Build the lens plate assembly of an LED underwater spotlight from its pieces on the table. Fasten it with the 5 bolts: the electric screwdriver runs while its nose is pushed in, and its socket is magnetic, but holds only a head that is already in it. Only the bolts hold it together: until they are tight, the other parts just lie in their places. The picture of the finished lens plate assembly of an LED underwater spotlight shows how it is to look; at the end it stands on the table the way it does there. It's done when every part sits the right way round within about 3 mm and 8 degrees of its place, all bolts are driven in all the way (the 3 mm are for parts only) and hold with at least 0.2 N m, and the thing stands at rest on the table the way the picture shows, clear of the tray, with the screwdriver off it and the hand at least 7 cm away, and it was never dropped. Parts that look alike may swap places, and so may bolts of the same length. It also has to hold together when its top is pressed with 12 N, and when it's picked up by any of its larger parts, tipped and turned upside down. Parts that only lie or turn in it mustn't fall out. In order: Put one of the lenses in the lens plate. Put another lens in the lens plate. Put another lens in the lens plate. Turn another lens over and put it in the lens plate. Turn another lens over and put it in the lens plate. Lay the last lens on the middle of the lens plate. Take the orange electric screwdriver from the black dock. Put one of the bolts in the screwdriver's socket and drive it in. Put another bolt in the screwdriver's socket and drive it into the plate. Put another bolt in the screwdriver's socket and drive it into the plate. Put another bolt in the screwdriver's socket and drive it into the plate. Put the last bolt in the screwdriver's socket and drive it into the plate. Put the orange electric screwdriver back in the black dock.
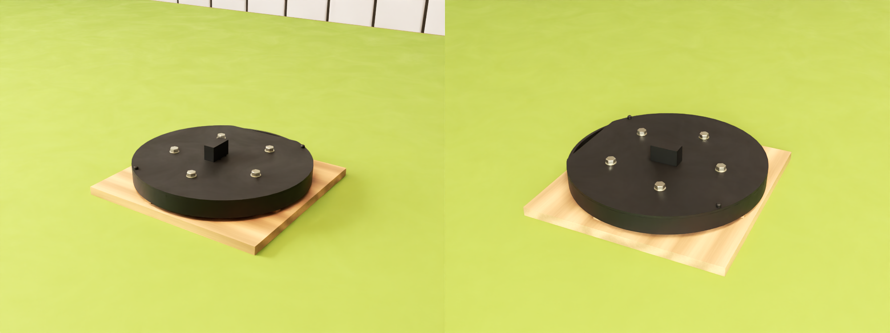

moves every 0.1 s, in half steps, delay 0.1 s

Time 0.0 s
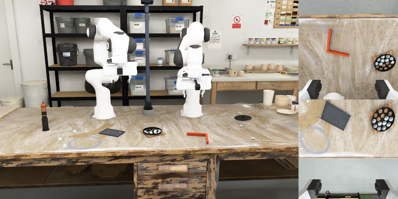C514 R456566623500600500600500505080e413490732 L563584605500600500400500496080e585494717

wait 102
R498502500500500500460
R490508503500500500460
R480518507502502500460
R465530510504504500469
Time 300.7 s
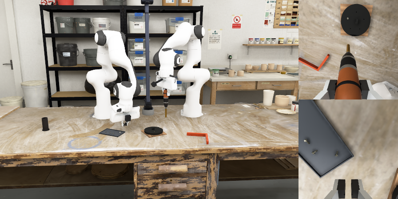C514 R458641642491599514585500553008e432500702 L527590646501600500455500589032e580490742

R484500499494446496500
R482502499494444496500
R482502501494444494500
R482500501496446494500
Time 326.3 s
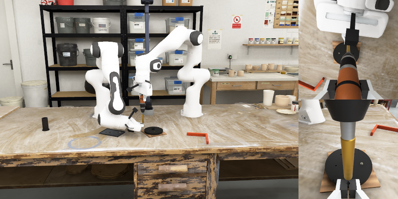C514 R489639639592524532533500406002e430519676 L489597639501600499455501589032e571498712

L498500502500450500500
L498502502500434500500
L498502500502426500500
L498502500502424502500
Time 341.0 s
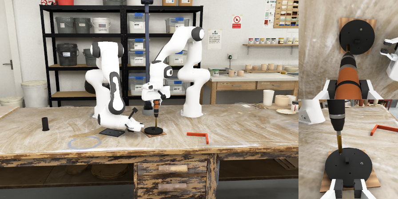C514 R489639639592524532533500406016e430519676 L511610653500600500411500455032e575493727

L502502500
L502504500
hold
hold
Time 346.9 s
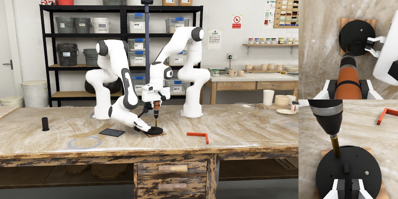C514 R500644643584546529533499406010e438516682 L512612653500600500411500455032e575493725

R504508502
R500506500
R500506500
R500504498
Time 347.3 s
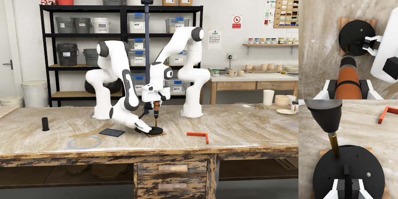C514 R501646643584546529533499406010e439518681 L512612653500600500411500455032e575493725

R500504498
R500504500
hold
hold
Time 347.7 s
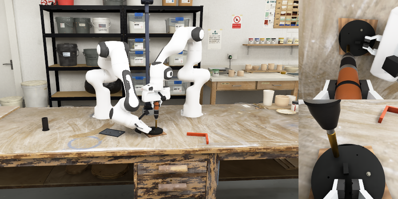C514 R501647643584546529533499406010e439518681 L512612653500600500411500455032e575493725

R500502500
hold
hold
hold
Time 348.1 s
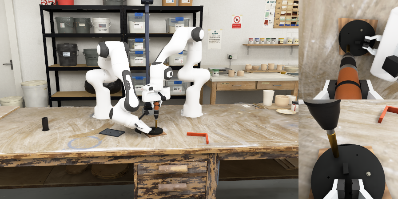C514 R501647643584546529533499406010e439518680 L512612653500600500411500455032e575493725

hold
hold
hold
hold
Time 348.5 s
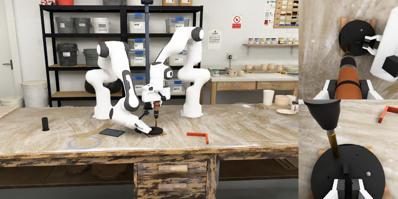C514 R501647643584546529533499406010e439518680 L512612653500600500411500455032e575493725

hold
hold
hold
hold
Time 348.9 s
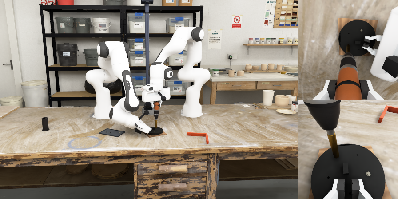C514 R501647643584546529533499406010e439518680 L512612653500600500411500455032e575493725

hold
hold
hold
hold
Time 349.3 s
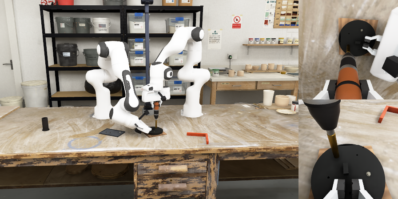C514 R501647643584546529533499406010e439518680 L512612653500600500411500454032e575493725

hold
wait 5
L500504502
L500500502
R500504500 L500496502
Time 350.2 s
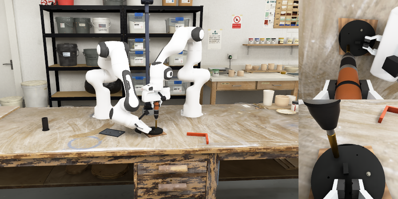C514 R501647643584546529533499406010e439518680 L512612653500600500411500455032e575493725

L500492502
L500486500
L498480500
R500504502500500502500 L500474500502500498500
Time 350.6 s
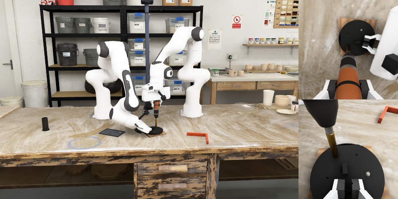C514 R501647643584546529533499406010e439518680 L512611653500600500411500455032e575493726

L500472498
L500480498
L500490500
hold
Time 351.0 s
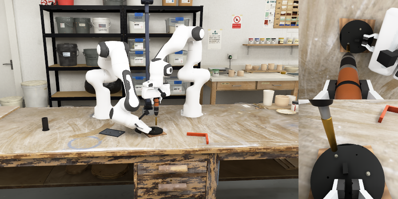C514 R501647643584546529533500406010e439518681 L512606653500600501411501455032e576492729

hold
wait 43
R496496500 L500490500
R490486497 L500478500
R482466493500500502500 L502458498
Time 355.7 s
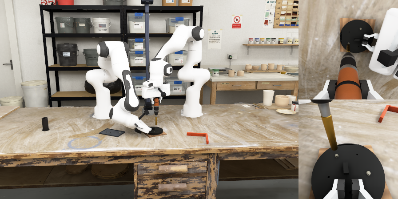C514 R501647643584546529533500406010e439518681 L512605653500600501411501455032e576492729

R472452492498500506500 L508446497
R462458494493496518500 L529444490
R452476499488492531500 L549452479
R446494500483484541500 L562464474
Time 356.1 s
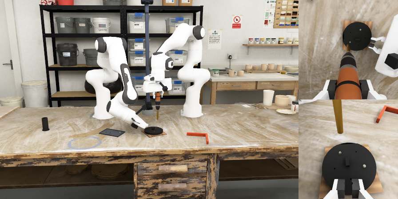C514 R494639642579554529534499406010e435511686 L515595652500600500411500455032e579491736

R440504500481478545500 L562472472
R440508502479472545500 L545482481
R440506500477468543500 L527488486
R444506502476462537500e508486531 L512494495
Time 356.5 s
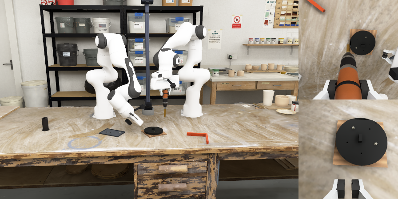C514 R482639642554579530549499413010e435505694 L526590647500600501411500455032e582490740

R446504503476458533500
R450504503476454527500
R450504501476452523500
R454504501479450519500
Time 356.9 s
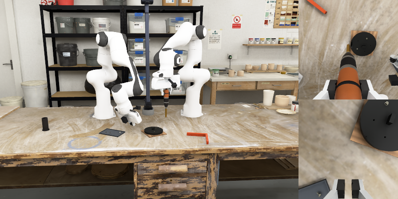C514 R471640642528592528573498432010e435502699 L527590646500600501411501455032e582490741

R456502499479450517500
R458504499481448513500
R460504499481446509500
R460502497484446507500
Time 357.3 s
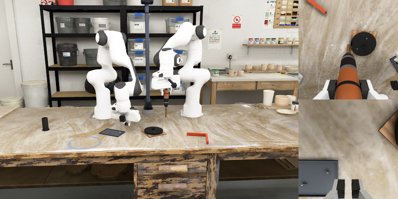C514 R462640642509597520593499463010e434501702 L527590647500600501411501455032e582490741

R462502500486446505500
R462502500486448501500
R464502502488448499500
R466502502490446499500
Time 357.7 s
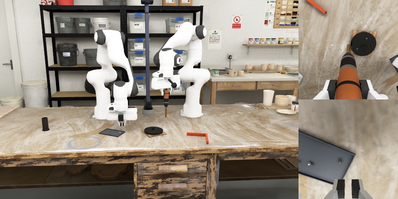C514 R454641642501599512600499502010e431499704 L527590647500600501411501455032e582490741

R468502500490446499500
R468500498492446499500
R472500498492446497500
R472500498494446498500
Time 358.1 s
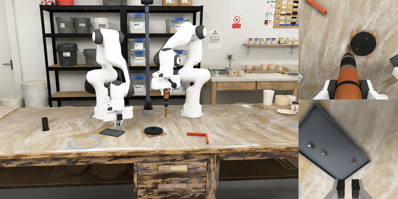C514 R447641642498600505591499541010e428498704 L527590647500600500411501455032e582490741

R472502498496446498500
R472502498496446498500
R472504502498448498500
R476504500498452498500
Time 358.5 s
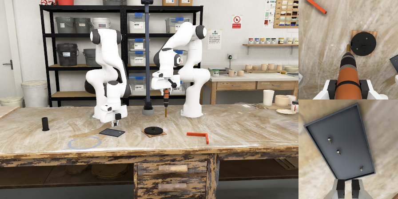C514 R441641642499600501568500574010e425498704 L527590647500600500411501455032e582490741

R480508501498456498500
R484520501500468498500
R488530499500482500500
R494530500
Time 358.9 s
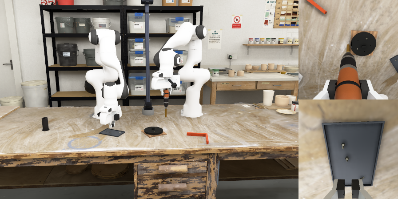C514 R437644642500600501544499590010e423498701 L527590647500600500411501455032e582490741

R498524500500498500500
R498516500
hold
hold
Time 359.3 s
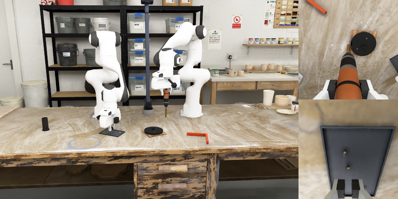C514 R436649642500600501542499591010e424501696 L527590647500600500411501455032e582490741

hold
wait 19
R502502500
R502506500
R502510502
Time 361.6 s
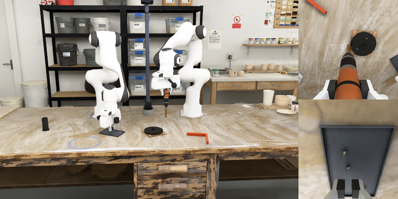C514 R437649642500600501542500591010e424501696 L527590647500600500411501455032e582490741

R500510500
R502510500
R502510498
R500510500
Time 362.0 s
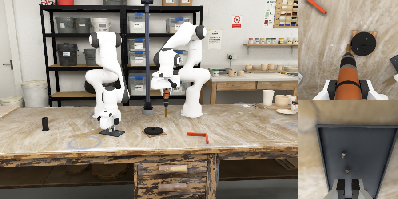C514 R437651642500600501542500591010e425503694 L527590647500600500411501455032e582490741

R498508500
R500508502
R502506500
R502504500
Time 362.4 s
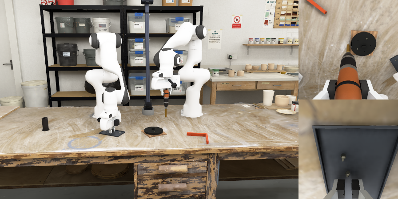C514 R437653643500600501542500591010e425504692 L527590647500600500411501455032e582490741

R500504498
R500504500
hold
hold
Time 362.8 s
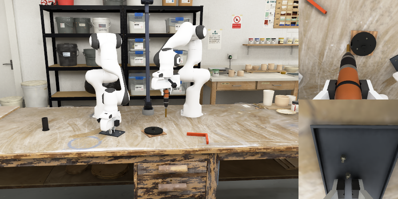C514 R437653642500600501542500591010e426505691 L527590647500600500411501455032e582490741

R498502500
hold
R500504502
hold
R500502500
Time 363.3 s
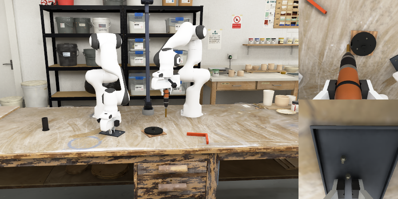C514 R437654642500600500542500591010e426505691 L527590647500600500411501455032e582490741

R500502498
R500502500
hold
R498504502
hold
R500500500
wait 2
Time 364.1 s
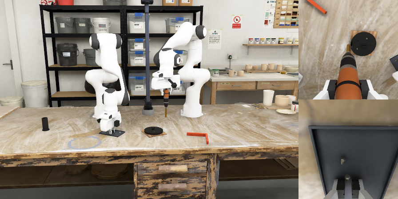C514 R437654642500600501542500591010e426505690 L527590647500600500411501455032e582490741

hold
hold
hold
hold
hold
hold
hold
hold
hold
R498500500
R498500502
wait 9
R500500500500500500490
hold
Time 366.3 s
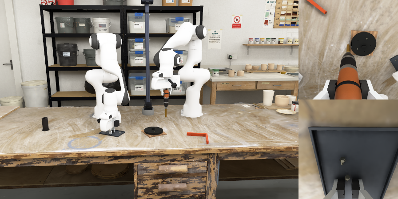C514 R437654643500600501542500591010e426505690 L527590647500600500411501455032e582490741

hold
hold
hold
hold
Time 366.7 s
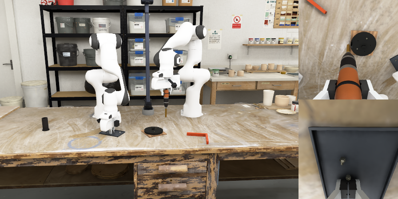C514 R437654643500600501542500591002e426505690 L527590647500600500411501455032e582490741

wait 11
R500498500
R500490500
R500478500500502500500
R500458500500506500500
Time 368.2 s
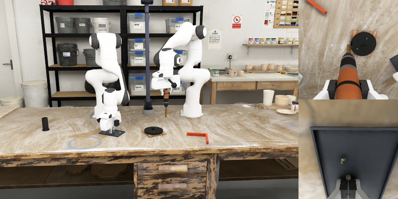C514 R437653643500600500543500590002e426504691 L527590647500600501411501455032e582490741

R504446500500512500500
R510454499500528502500
R514472497502544502500
R516488497504552504500
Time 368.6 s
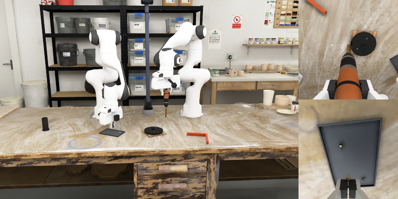C514 R438644643499600500556500583002e424499700 L527590646500600501411501455032e582490741

R516494495504554504500
R518498497504554504500
R518496497504554502500
R518496497506554502500
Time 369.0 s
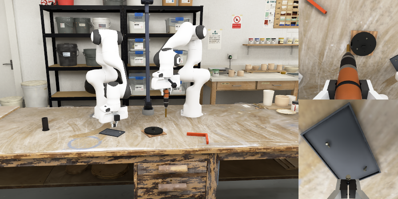C514 R442642642498600504584500554002e426498702 L527590647500600501411501455032e582490741

R518496495508554503500
R520496497510554503500
R520496497512552503500
R520496495512552501500
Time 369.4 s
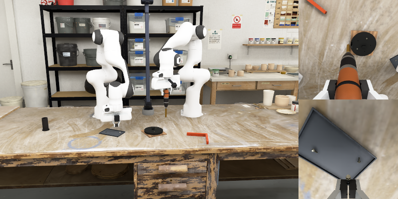C514 R446642641499599510599500517002e428499702 L527590647500600500411501455032e582490741

R522496495514552499500
R524496496516552499500
R524496494518552497500
R526496494518552493500
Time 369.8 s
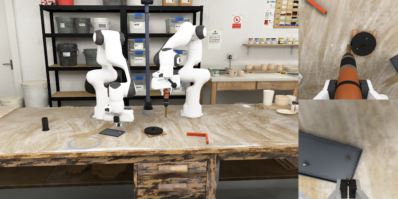C514 R451641640505598520598500479002e430500701 L527590647500600500411501455032e582490741

R526496496521552491500
R528496496523550487500
R528494496523548485500 L498498500
R530494496523546481500 L490500497
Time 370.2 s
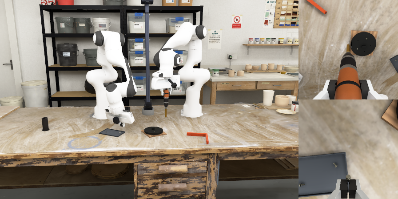C514 R456640639521593530583500444002e431502698 L527590647500600500411501455032e582490741

R530494494525544478500e501510482 L476502496
R532494494526542472500 L456504493
R537494492524538467500 L439506490
R535494490524536463500 L429512487
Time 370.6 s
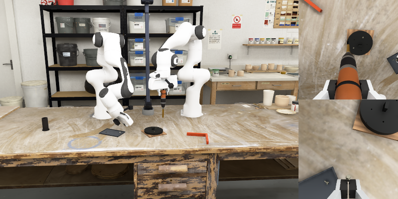C514 R463639638546582535561500421002e431504694 L521591645501600501411501455032e581490738

R533494490525532460500 L427514485
R531492492525528456500 L423512485
R533492492523522451500 L423508485
R534492494521518449500 L427508485
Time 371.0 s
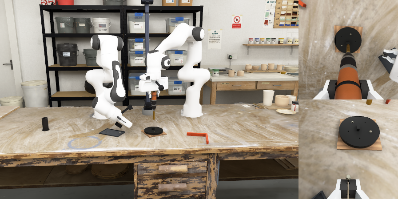C514 R470637636574558535542500409002e429508687 L505593642501600501411501455032e576493727

R538494496519514451500 L437508486
R544498503515510461500 L452504491
R550504509510506473500 L470502496
R553508515505502484500 L484500499
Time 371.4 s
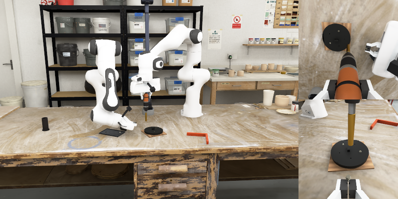C514 R479636636590529533534500406002e426516678 L493595640501600501411501455032e571496718

R551512517
R539510515
R523508510
R510504505
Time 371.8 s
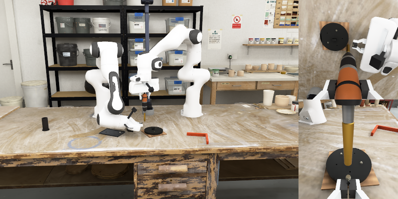C514 R488638638591524533534500406002e429519675 L492595640500600500411501455032e570497716

hold
R500500500
hold
R500500500500502500500
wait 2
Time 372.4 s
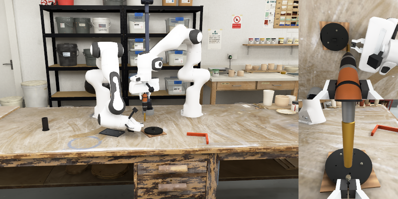C514 R489639639591524533534500406002e430519676 L492595640500600500411501455032e570497717

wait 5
L498498500
L492498497
L486500495
L484504495
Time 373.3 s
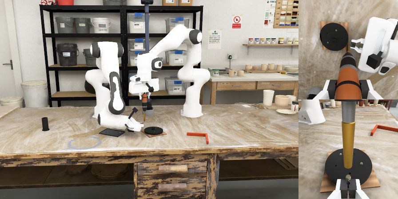C514 R489639639592524532533500406002e430519676 L491595640500600500411500455032e570497716

L488506497
L494504498
L498502498
hold
